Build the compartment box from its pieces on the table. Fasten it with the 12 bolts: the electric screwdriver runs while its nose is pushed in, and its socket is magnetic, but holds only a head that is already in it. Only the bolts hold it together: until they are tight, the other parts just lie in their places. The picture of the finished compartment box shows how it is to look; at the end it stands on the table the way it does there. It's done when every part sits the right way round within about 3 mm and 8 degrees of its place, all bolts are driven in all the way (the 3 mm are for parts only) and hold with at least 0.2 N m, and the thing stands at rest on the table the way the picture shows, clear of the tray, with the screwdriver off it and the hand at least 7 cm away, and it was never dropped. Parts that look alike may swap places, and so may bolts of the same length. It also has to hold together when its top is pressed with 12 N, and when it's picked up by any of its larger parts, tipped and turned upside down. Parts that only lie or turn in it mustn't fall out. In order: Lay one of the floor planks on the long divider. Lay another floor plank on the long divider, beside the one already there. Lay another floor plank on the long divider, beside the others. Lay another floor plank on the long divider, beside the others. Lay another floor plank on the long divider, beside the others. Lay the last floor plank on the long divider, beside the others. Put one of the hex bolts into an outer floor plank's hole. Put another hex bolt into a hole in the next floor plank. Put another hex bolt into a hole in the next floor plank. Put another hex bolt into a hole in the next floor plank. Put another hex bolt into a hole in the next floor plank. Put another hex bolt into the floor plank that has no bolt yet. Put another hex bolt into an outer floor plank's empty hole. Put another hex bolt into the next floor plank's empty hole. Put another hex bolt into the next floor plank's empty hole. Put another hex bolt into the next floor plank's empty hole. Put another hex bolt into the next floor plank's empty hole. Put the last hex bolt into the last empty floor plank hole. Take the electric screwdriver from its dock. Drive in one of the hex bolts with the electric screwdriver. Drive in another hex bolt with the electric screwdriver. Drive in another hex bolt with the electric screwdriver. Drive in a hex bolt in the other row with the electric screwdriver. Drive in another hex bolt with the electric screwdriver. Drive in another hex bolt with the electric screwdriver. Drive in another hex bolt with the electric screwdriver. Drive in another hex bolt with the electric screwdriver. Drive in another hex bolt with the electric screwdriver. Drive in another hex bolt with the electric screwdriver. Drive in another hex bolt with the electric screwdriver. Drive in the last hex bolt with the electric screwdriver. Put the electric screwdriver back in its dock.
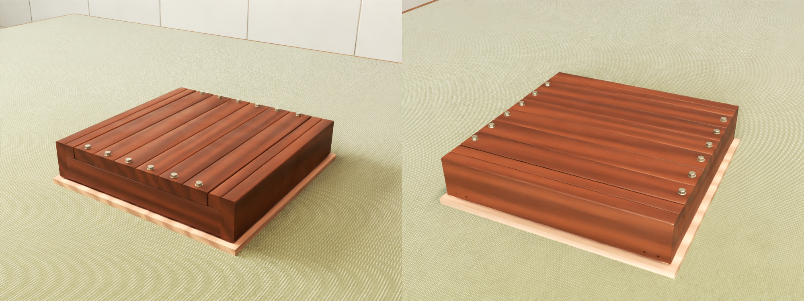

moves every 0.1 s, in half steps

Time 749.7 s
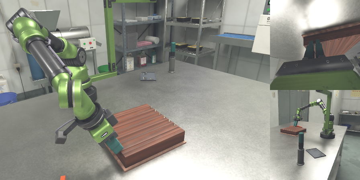C524 R486596360536589527448495585011e419514399

hold
hold
hold
hold
hold
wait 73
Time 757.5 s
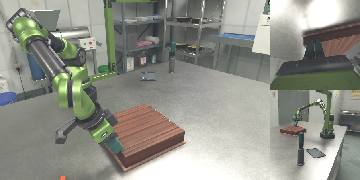C524 R486596360536589527448495585011e419514399

R500492500
R503484503
R511472514498494500500
R520460526498486500500
R534450541497478503500
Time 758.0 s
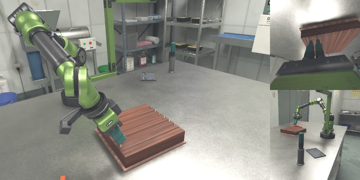C524 R489589363534590528443496582011e420511401

R546448555497474505500
R552446564497468505500
R555444567497466503500e533476517
R555448569495464503500
R554452572495464503500
